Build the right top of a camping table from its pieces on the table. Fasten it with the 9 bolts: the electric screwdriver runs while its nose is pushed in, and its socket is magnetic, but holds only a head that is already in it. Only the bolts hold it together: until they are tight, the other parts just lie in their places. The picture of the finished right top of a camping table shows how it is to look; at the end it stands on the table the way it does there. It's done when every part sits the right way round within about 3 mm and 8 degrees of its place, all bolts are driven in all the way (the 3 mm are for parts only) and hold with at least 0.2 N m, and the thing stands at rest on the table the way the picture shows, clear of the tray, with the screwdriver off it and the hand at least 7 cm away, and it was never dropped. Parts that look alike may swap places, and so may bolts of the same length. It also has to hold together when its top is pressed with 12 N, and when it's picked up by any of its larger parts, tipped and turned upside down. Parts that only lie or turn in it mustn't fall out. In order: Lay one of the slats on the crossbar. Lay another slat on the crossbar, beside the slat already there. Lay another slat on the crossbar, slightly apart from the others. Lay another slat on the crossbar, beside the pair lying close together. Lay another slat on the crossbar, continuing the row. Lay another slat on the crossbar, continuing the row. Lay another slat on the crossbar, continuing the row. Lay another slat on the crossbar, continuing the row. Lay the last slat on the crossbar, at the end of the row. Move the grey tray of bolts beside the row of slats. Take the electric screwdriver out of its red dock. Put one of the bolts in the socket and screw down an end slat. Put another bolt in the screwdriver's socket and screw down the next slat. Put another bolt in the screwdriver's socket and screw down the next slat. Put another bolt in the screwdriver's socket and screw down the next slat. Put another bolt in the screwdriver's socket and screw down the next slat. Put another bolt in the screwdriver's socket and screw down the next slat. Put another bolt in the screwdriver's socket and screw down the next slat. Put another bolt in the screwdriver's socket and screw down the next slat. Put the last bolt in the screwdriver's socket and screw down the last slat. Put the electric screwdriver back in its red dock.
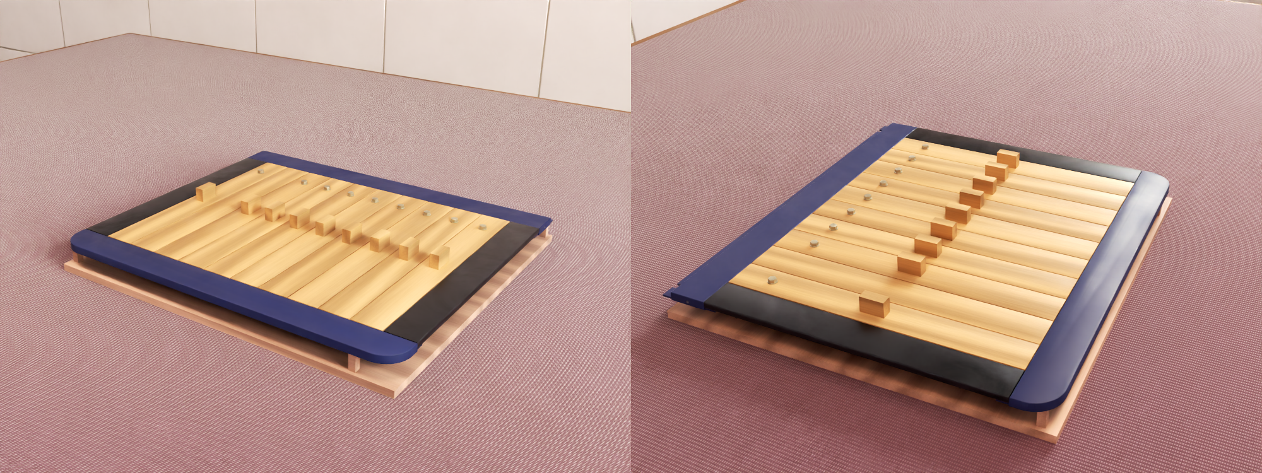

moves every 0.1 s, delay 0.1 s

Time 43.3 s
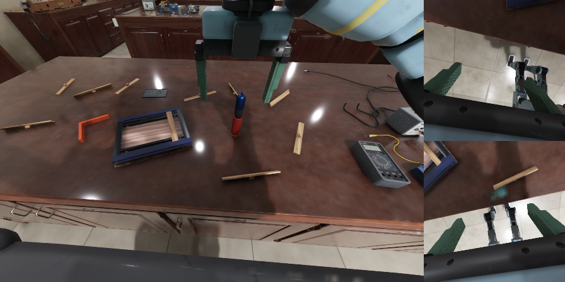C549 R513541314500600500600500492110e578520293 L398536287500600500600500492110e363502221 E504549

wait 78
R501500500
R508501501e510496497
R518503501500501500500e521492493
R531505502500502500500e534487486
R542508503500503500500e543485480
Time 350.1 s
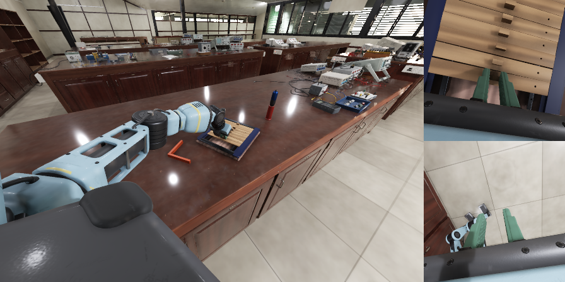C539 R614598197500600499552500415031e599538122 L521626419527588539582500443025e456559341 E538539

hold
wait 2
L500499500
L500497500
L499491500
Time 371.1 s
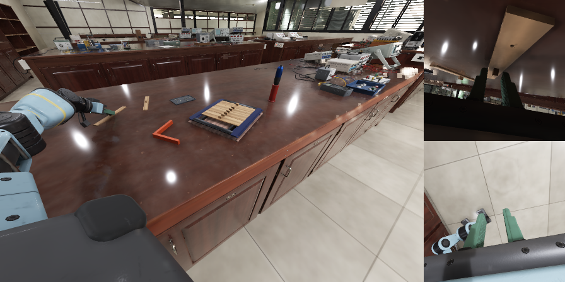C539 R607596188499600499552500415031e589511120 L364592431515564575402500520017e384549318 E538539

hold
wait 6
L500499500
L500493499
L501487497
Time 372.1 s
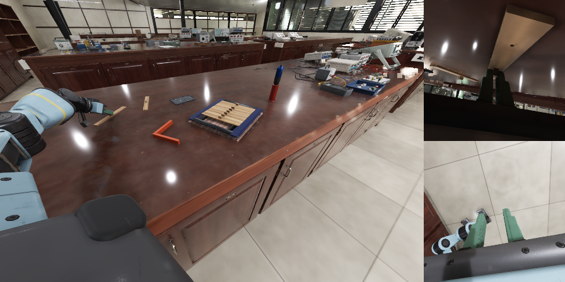C539 R607596188499600499552500415031e589511120 L364591431515564575402500520007e384549318 E538539

L504486489
L508488481
L509493479
L508498483
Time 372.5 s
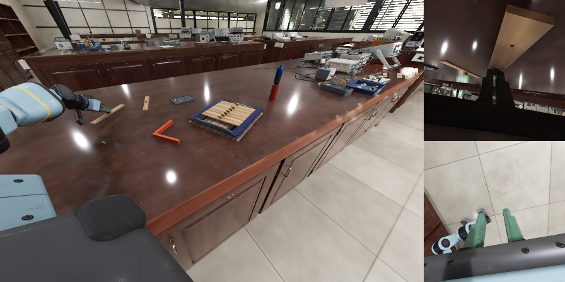C539 R607596188500600499552500415031e589511120 L366586426515564575402499520007e377541311 E538539

L505501491
hold
hold
hold
hold
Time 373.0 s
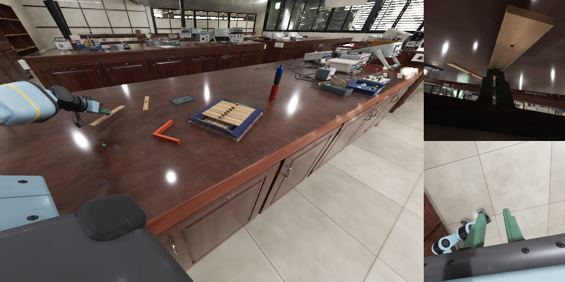C539 R607596188499600499552500415031e589511120 L368586422515564575402500520007e373536306 E538539

R500498500 L500497500
R500492500e498490501 L500491500
R500485500e499482501 L500485499e499486499
R500481499e500479499 L500480499e499479499
R500476500e501477498 L500475500e499476499
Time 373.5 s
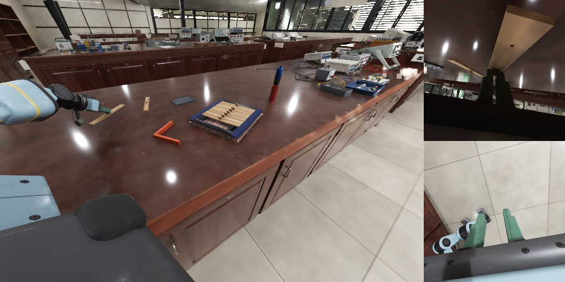C539 R608595189500600499552500415031e589510121 L369585423515564575402500520007e374535306 E538539

R500473500500500500500e502475498 L500472500e499475500
R500469500e502472497 L500469500500500499500e499472499
R500467500e503470497 L500467500e498470499
R500466500e505469496 L500466501e498469499
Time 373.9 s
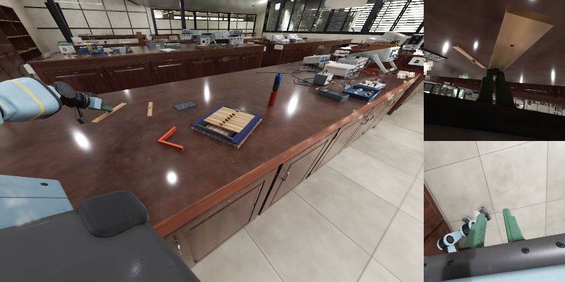C539 R610593191500600499552500415031e590510123 L371582425516564575402500520007e375535309 E538539

R501466500e507470495 L500466501e497470499
R500468500e509471495 L500468500e496471499
R500471500e511472494 L500471500e496473499
R500476499e513475494 L500477500e496477500
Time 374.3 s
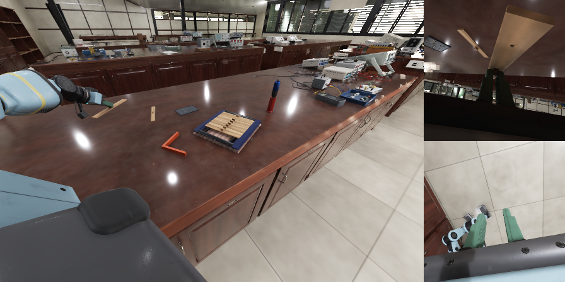C539 R611588194500600499552499415031e590508124 L372577427516564575402500520007e377532310 E538539

R500481499e514479495 L500482501e495482500
R500488499e514483496 L500488501500500501500e496487500
R499495499e513489497
R499499500e511495498
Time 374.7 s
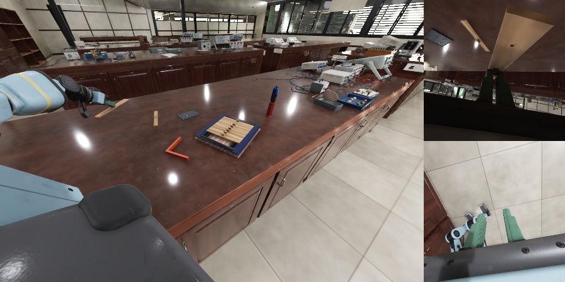C539 R613590196500600499552499415031e593510126 L374579429515564575402500520007e379534312 E538539

Le498501500
hold
hold
hold
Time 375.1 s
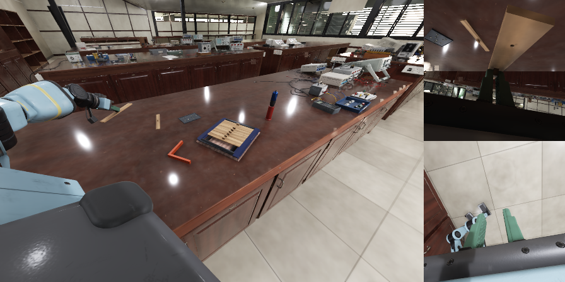C539 R614597197499600499552500414031e597516127 L375586431515564575402500520007e379540314 E538539

B502499502
B511495509
B525489519
B539483528
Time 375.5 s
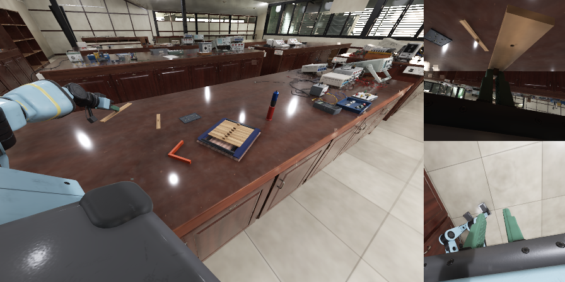C539 R614596197500600500552500415031e597515127 L375586431515564575402500520007e380540315 E538539

B548479534
B551478537
B548479536
B540483530
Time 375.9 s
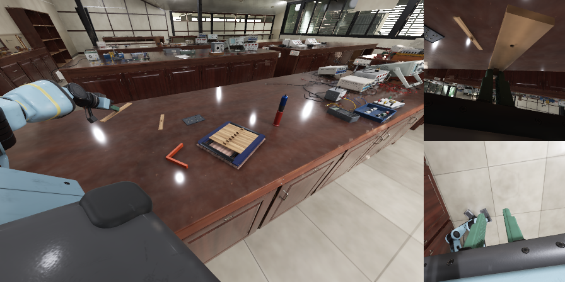C539 R614596197500600500552500415031e596515127 L375585431515564575402500520007e379540314 E538539

B529488521
B514494511
hold
hold
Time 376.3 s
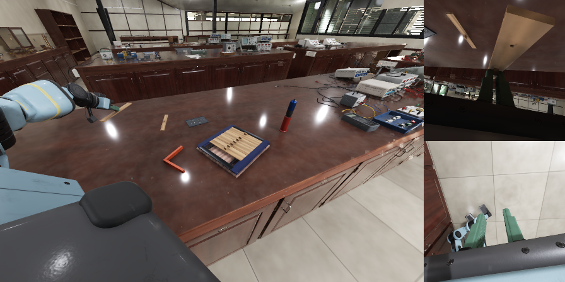C539 R614596197499600499552500415031e595515126 L375585430515564575402499520007e378539313 E538539

hold
hold
hold
hold
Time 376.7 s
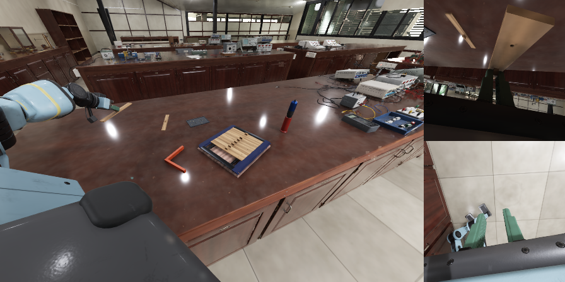C539 R614596197500600500552500415031e596515127 L375585431515564575402500520007e379540314 E538539

hold
hold
hold
hold
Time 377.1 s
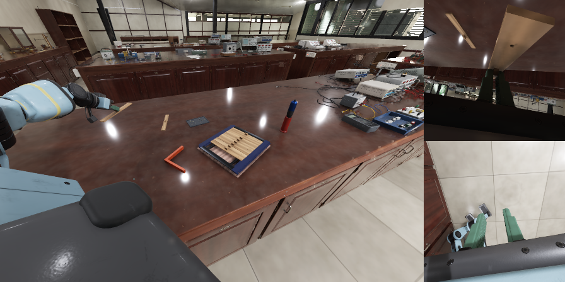C539 R614596197500600500552500415031e596515127 L375585431515564575402500520007e379540314 E538539

hold
hold
L500500500
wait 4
Le499504499
hold
hold
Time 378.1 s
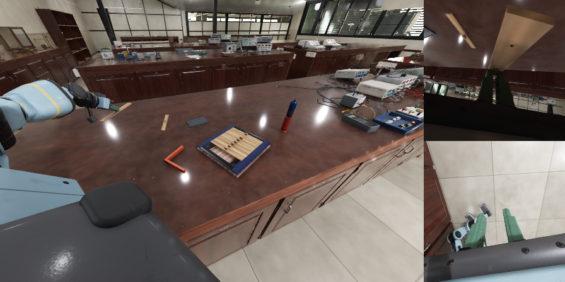C539 R614596197500600500552500415031e596515127 L375585431515564575402500520007e379540314 E538539

Le499505499
hold
hold
Le499504499
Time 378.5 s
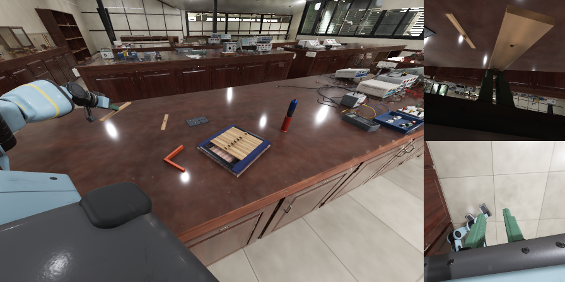C539 R614595197500600500552500415031e596514126 L375584430515564575402500520007e379541313 E538539

Re502498500
Le499504500
hold
hold
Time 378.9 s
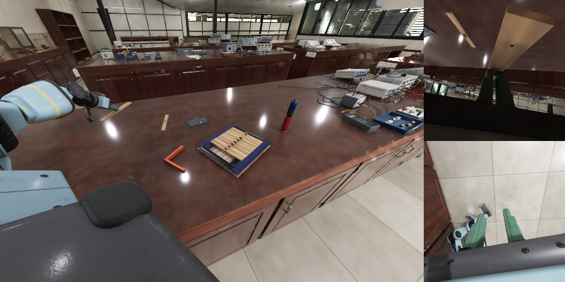C539 R614595197500600500552500414031e596515126 L375584431515564575402499520007e378542313 E538538

Le499503499
Re503498500
L502500500500501501500e499503499
Re502498500 L506499498501504506500
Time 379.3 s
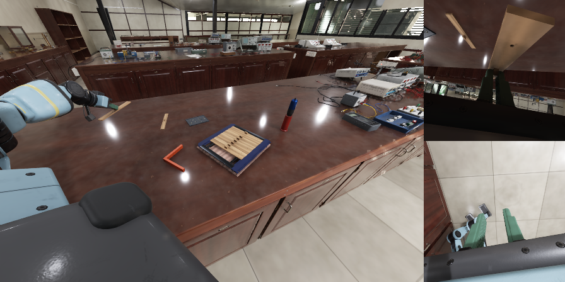C539 R614594197500600500552500415031e596514126 L375584430515564575402500520007e378542313 E538539

L515502496501509513500e495504494
Re501497500 L521498494502514522500
L532502492502520529500e494501492
Re502497500 L533498491503522533500
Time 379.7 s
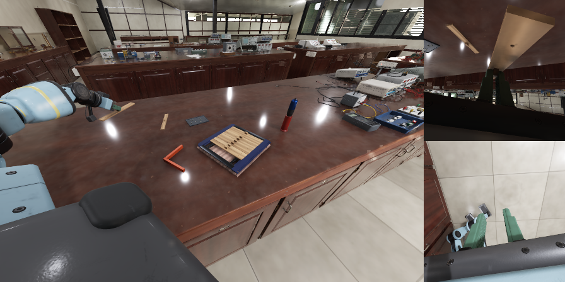C539 R614595197499600499552500415031e596514126 L381584429512565575408480533007e377542311 E538539

L538503490502524535500e497502497
L538498490501525536500
L540501490500526537500
L538498490499526537500
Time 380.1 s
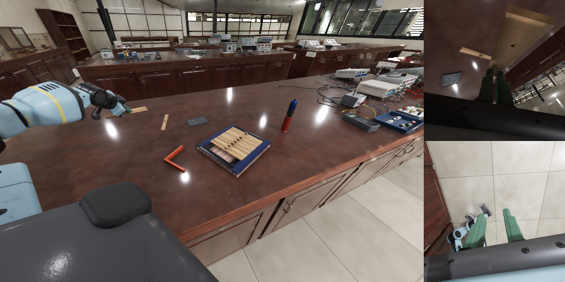C539 R614595197500600499552500415031e596515126 L397584424504567574446439558007e375542309 E538539

L538501490498525536500
L537500491497524534500
L537500490496524534500
L537500490496525534500
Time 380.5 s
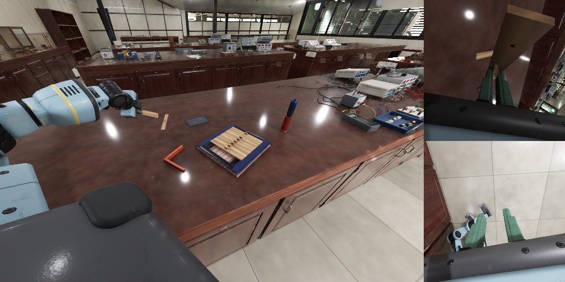C539 R614595197500600500552500415031e596515126 L413584420496568573510427568007e378543312 E538539

L537500491495525534500
L537499491494525534500e517505518
L537498491493525534500
L536499491492525533500
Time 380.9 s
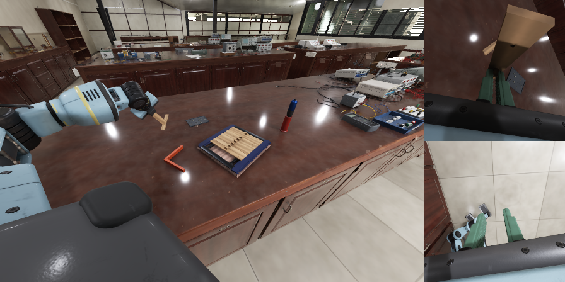C539 R614596197500600500552500415031e596515127 L430585416488568572567452557007e384547319 E538539

L537503490491525533500e524508521
L538505489490526534500
L539509489489527535500
L539515490488526534500
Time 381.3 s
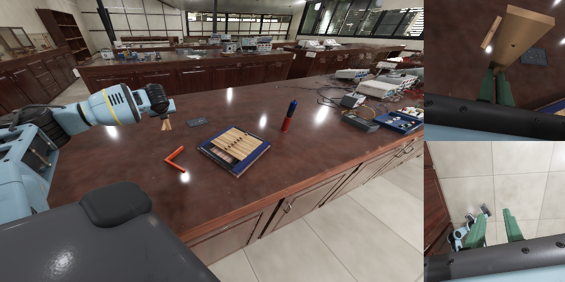C539 R614596197500600499552500415031e597516127 L446586411480569570596501527007e394551328 E538539

L538517491488525533500e533506519
L536517491487525532500
L536516490487525531500
L537517490486525531500e537500514
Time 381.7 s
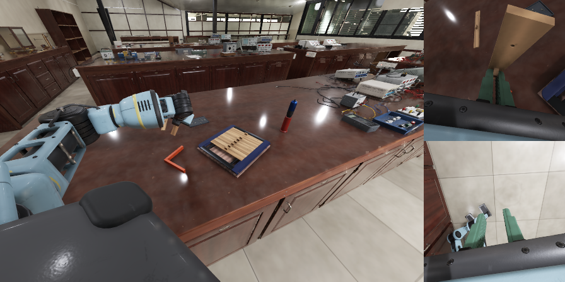C539 R614596197500600499552500415031e596515127 L462592406471569567585550485007e409553336 E538539

L537518490485525531500
L536517490484524530500
L535517490483523529500
L533514491484522526500
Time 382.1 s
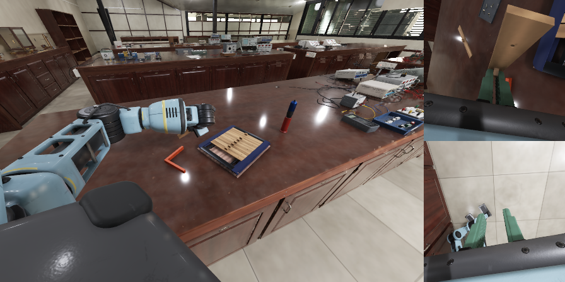C539 R614597197500600499552500415031e597516127 L478601402463568564542573446007e426555341 E538539

L530513492485520524500e537498504
L527513493486518521500
L526512493486517520500
L524512493487516519500
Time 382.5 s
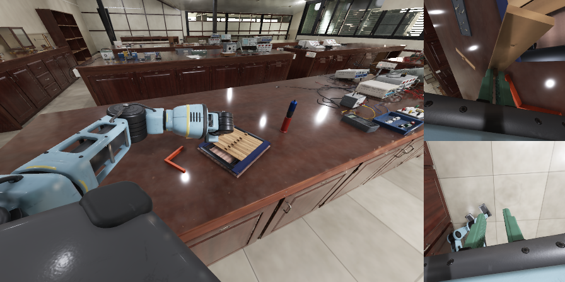C539 R614596197500600499552500415031e597516127 L491606398457567561495566425007e443555343 E538539

L522511493488515517500
L520510494489513515500
L518509495490512513500
L517508495490511512500
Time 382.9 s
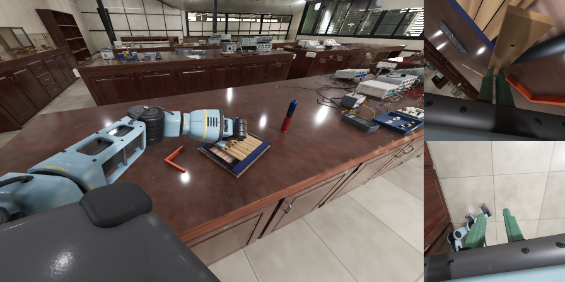C539 R614596197500600500552500415031e597516127 L501611395453566559462545419007e456556342 E538539

L516507496491510511500
L515507496491509511500
L513507496491509510500
L512507496492509509500
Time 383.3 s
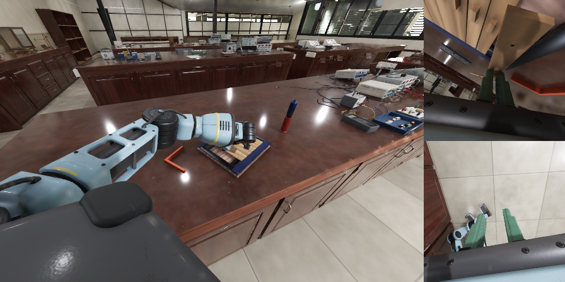C539 R614596197500600500552500415031e597516127 L508615393450565557444525421007e465557340 E538539

L512508497493508508500
L512508497494507508500
L511508497494506508500
L508509497495505506500
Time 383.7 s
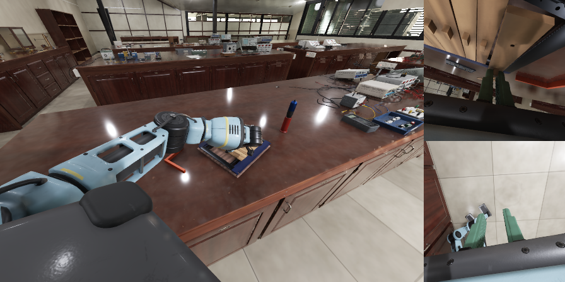C539 R614596197500600500552500415031e597516127 L514618392448565556432508427007e473559337 E538539

L504508498497503503500
hold
L500501500
L500500500500500500500
